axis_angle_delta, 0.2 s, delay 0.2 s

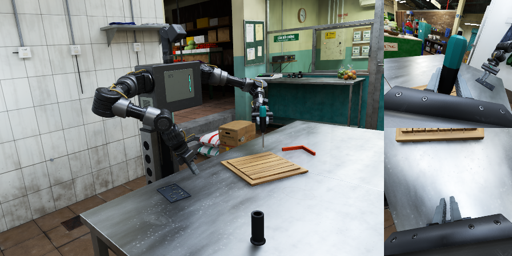R 496 -270 77, 14 42 -90, 98 -20 6, 10. L 580 148 225, 57 -82 0, -82 -57 0, 32. Base. Camera 1369 -1083 588, -71 66 -25, 69 72 -7

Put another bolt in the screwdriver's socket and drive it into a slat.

right position: 0.0 -8.5 -0.7; rotation: -0.95 0.27 0.16 22.6
left position: 2.3 6.1 -1.6; rotation: 0.15 -0.33 0.93 0.2; gripper: 0.0
base: 0.0 0.0 0.0
